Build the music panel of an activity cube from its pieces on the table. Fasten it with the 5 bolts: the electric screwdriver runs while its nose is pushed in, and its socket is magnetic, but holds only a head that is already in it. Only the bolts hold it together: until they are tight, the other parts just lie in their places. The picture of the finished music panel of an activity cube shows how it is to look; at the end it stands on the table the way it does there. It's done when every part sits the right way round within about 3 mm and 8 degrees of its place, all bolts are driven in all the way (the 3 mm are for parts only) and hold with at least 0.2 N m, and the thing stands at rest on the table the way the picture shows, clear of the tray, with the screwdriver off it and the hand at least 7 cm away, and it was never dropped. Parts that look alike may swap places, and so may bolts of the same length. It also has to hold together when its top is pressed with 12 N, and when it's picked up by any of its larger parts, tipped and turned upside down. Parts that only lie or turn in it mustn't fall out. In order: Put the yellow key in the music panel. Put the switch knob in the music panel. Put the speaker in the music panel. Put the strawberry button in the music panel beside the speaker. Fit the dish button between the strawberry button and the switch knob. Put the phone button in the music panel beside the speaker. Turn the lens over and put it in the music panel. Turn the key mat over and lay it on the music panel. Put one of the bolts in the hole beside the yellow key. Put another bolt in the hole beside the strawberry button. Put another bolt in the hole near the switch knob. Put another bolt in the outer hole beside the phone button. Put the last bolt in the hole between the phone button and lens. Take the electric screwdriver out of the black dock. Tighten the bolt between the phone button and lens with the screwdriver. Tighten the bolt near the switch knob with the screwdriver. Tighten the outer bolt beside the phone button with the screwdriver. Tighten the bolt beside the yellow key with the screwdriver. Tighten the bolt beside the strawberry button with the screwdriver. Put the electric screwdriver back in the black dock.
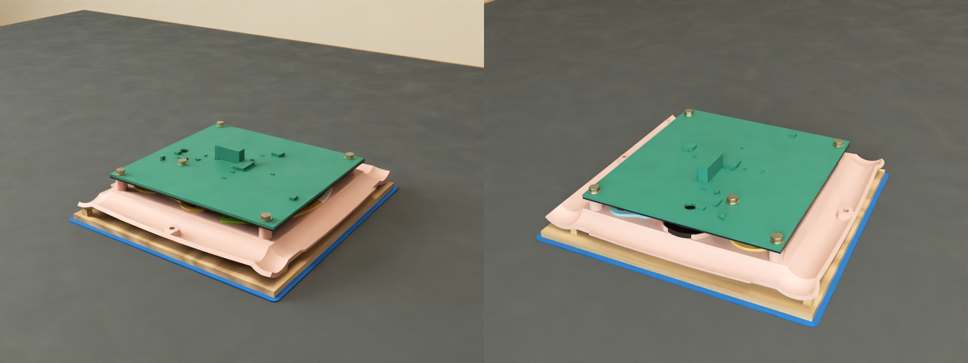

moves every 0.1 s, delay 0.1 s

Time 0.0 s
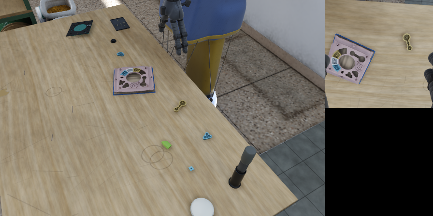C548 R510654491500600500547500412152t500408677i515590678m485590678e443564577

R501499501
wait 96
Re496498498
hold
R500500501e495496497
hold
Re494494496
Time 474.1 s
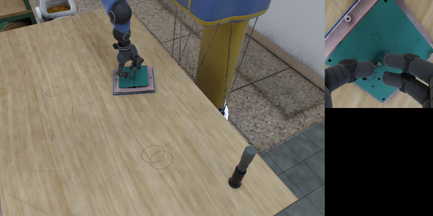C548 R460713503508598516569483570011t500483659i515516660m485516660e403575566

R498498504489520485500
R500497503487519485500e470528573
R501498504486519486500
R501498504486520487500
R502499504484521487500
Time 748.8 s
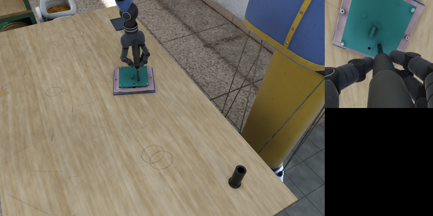C548 R468692496504600502591496541019t500482676i515526677m485522678e485582596

R502502501
hold
R502502500
hold
hold
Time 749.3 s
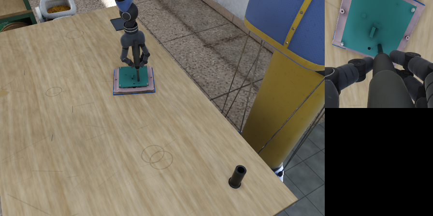C548 R468692496504600502591496541019t500482676i515526677m485522678e485582596

hold
R501502501t500520491
hold
hold
hold
Re508525502
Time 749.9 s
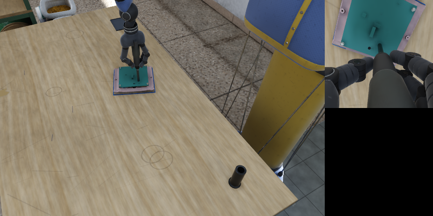C548 R468693496504600501591496541018t500482676i515526677m485521678e485582596

hold
hold
hold
hold
hold
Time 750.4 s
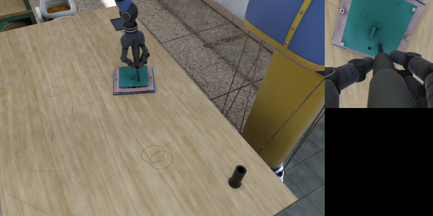C548 R468693496504600501591496541018t500482676i515526677m485521678e487588597

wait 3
Rm500481492
R502501501
R502499501
R502495500e497494499
R502490500e496489499
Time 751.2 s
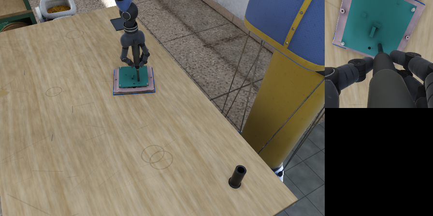C548 R468692496504600501591496541018t500482676i515526677m485520678e487588597

R500486502e497487500
R493481508
R485482514e503480509
R476489522e504473512
R469495528e506474514
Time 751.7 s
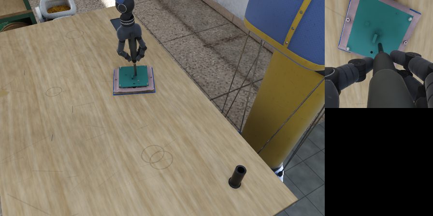C548 R463685501504600502591496541018t500482676i515526677m485521678e487580599

R468497530
R470496529
R474497525
R479498520
R486500513
